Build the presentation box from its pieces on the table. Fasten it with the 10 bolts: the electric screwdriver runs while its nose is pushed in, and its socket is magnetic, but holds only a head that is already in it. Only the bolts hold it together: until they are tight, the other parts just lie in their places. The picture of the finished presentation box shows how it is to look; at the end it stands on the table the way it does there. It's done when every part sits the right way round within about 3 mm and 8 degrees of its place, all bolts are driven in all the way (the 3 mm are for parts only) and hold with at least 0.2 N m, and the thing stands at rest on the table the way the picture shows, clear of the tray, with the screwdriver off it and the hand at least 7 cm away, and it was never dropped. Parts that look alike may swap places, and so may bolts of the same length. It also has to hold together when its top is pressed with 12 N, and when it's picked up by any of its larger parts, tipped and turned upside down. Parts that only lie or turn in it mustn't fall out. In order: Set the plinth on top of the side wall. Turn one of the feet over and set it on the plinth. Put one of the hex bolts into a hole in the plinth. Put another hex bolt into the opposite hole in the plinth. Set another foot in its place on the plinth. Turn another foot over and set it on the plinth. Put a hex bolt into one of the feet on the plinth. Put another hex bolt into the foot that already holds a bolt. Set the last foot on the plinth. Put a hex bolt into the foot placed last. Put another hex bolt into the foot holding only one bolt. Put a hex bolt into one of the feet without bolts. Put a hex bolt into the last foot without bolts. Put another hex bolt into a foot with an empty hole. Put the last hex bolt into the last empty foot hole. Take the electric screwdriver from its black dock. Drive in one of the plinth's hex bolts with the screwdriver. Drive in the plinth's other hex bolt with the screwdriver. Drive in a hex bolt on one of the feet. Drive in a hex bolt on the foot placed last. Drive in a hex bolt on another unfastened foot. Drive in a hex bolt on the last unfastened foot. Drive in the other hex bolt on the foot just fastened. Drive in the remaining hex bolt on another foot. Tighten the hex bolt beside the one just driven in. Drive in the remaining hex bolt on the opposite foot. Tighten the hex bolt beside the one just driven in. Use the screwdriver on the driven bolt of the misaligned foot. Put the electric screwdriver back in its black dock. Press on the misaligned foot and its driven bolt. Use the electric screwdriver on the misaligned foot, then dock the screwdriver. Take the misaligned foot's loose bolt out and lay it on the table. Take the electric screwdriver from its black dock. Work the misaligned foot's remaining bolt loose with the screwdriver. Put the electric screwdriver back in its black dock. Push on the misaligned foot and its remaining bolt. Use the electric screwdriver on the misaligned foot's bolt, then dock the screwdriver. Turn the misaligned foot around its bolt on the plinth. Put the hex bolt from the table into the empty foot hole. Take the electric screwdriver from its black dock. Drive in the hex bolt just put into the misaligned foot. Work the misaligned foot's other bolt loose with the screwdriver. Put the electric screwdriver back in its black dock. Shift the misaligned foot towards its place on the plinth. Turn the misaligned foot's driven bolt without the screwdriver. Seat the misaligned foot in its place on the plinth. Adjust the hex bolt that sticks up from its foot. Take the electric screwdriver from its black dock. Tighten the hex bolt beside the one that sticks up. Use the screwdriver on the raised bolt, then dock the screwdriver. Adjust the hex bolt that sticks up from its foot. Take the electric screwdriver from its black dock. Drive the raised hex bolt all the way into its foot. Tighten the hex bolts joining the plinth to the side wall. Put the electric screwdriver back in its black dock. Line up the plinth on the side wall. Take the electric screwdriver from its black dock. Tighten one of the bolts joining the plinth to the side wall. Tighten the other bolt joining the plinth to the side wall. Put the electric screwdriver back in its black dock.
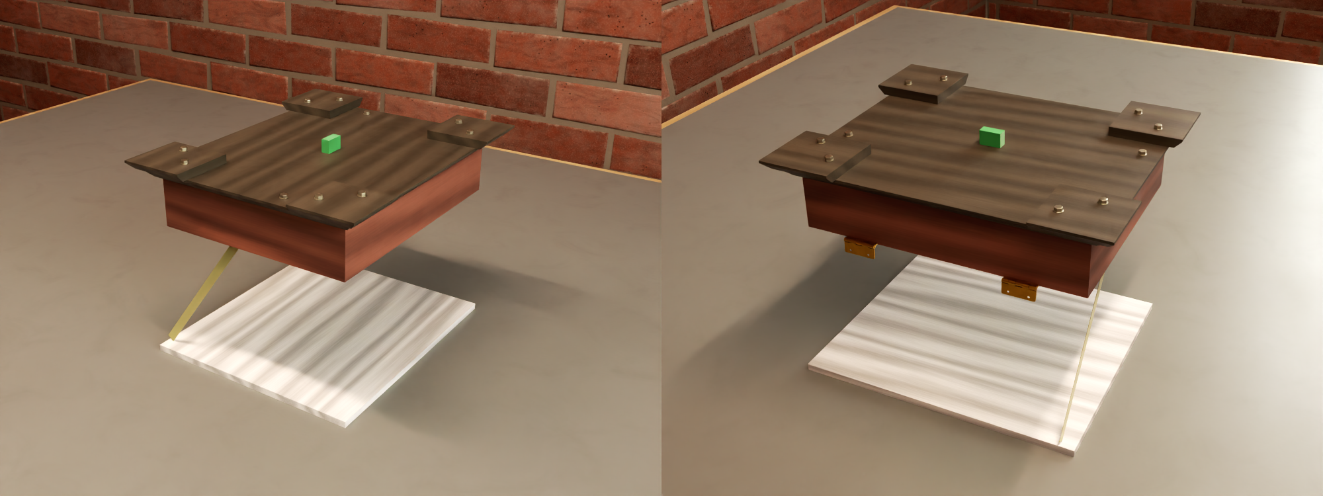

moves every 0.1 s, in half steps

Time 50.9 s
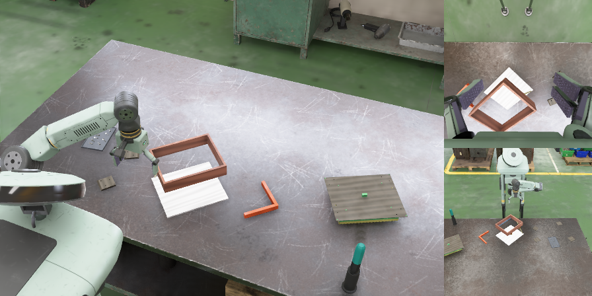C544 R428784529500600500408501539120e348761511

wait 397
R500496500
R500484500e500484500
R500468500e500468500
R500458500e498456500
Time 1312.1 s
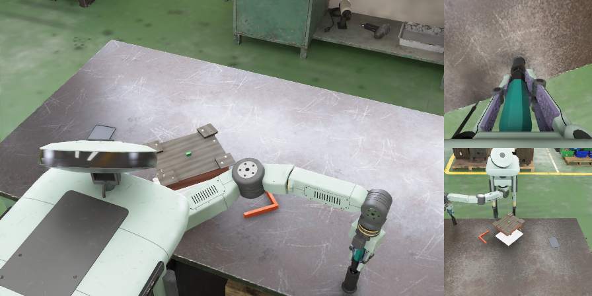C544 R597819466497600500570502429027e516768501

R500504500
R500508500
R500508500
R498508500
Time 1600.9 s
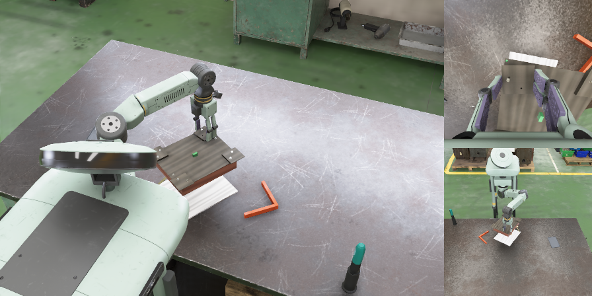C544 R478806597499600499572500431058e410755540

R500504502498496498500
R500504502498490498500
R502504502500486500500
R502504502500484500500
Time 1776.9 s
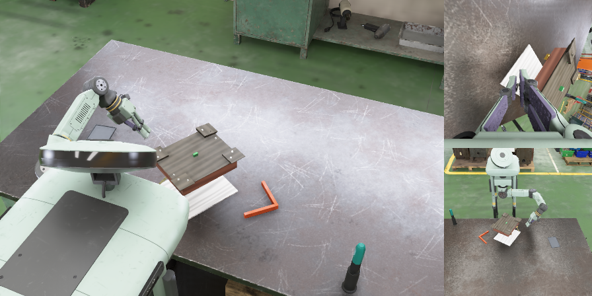C544 R422809599560580494579440488005e367778516

R580450505536542459500
R588460503540540459500
R594476504542536458500
R598488505544534458500
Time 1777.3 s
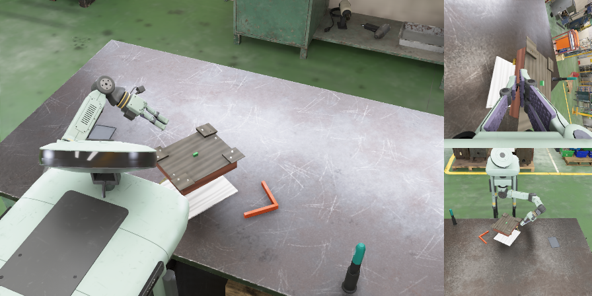C544 R439799599579561492550429450005e370789521

R600496505547530457500
R598498505547526457500
R600498505549524457500
R600498505552520459500
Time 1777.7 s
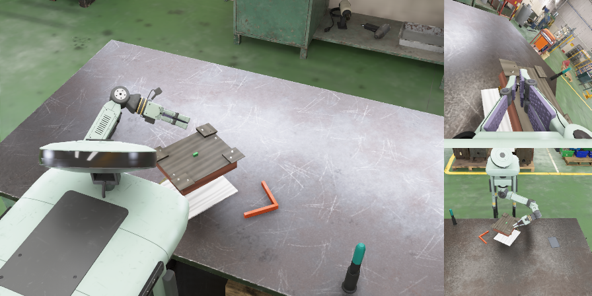C544 R462798600593535490512444418005e377806526

R592502504548514461500
R576504505541510467500
R555508503530508475500
R539512501520504484500
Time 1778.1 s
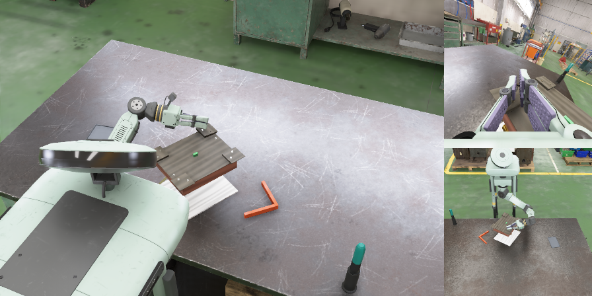C544 R478798601598517489495468405005e387820529

R518510501511502492500
R506508501
hold
R500502500
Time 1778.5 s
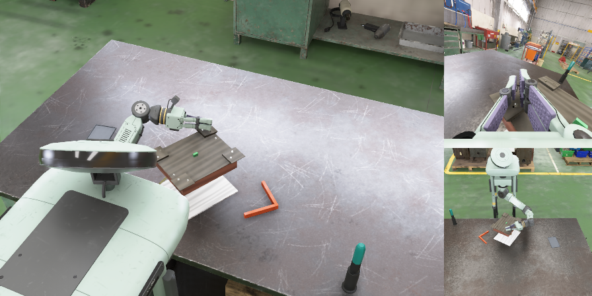C544 R481800601599512489492475404005e388823529

hold
hold
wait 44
R500500500500498500500
R500500498502496500500
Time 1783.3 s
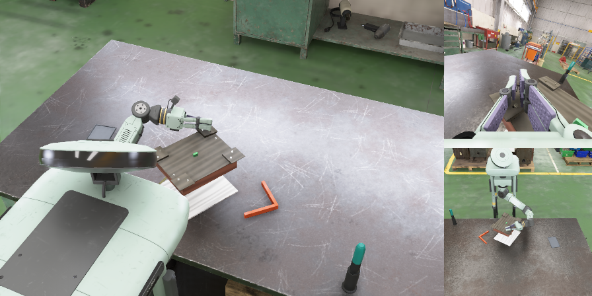C544 R481800601599512489493475404005e388823529

R500502498506494499500
R498502498508492499500
R498500498506492499500
R498500498504494499500
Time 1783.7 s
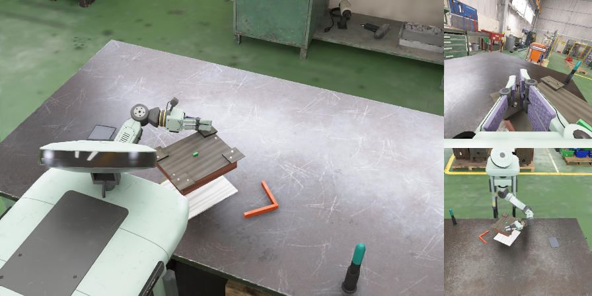C544 R481800600599512495498479402005e386825526

hold
hold
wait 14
R500502500502500500500
R500506500
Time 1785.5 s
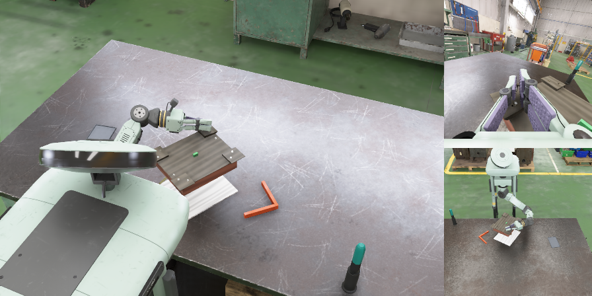C544 R481801600599512496498480402005e386826526

R500508500502500500500
R500508500
R500506500502500500500
R500504500
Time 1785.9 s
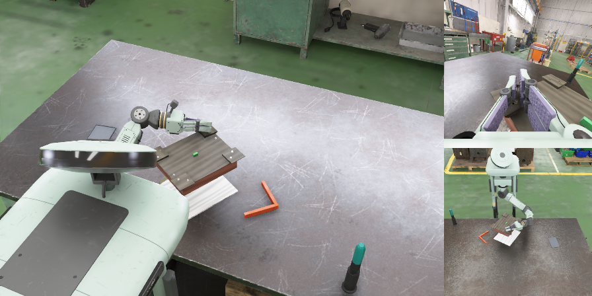C544 R481802600599512496498481402005e386827525

R500504500
R500504500
R500504500
hold
hold
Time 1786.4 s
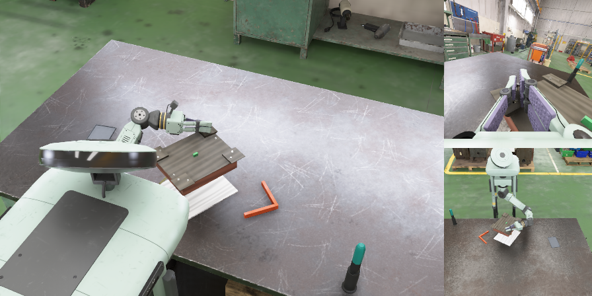C544 R481803600599511496498482402005e387827525

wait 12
R502502500
hold
R504502499
hold
R502502502
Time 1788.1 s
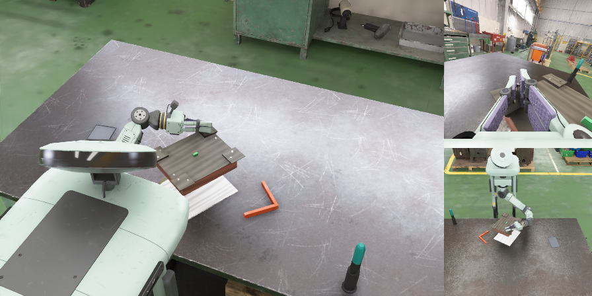C544 R481803600599511496498482402005e387827525

R500502502
R498500502
R496500501
hold
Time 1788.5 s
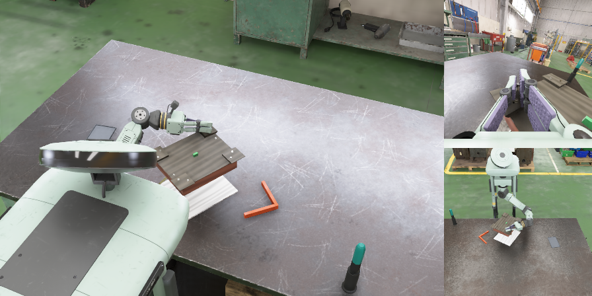C544 R481803600599512496498481402005e387827525

R496500501
R496500501
hold
R500500500
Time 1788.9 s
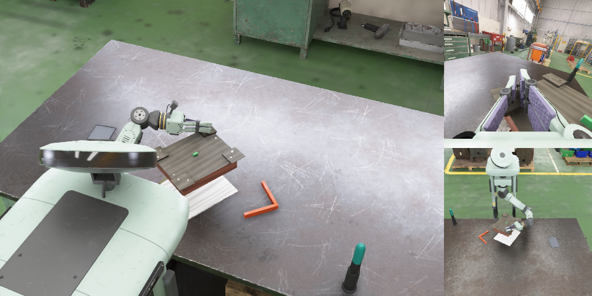C544 R481803600599511496498481402005e387827525

hold
R502500498
hold
R502500500
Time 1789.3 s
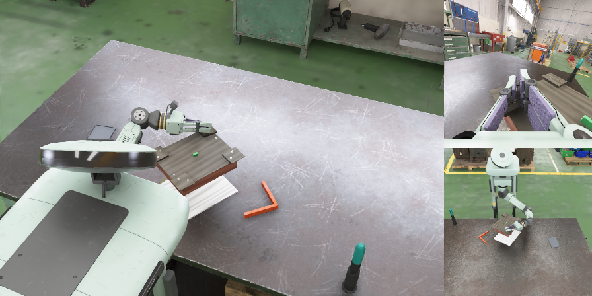C544 R481803600599512496498482402005e386828525

hold
R502500502
R500500502
hold
